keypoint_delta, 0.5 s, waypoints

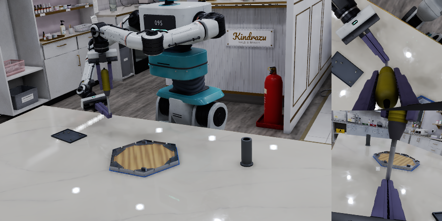R -316 652 1822, 57 23 -79, -81 0 -59, 1. L -309 511 1813, 0 100 0, 99 0 15, 34. Base. Camera 721, -2 34 94, 100 7 0

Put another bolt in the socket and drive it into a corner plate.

R498500503507502505494502495 L500495500490500499510500502 B500500500
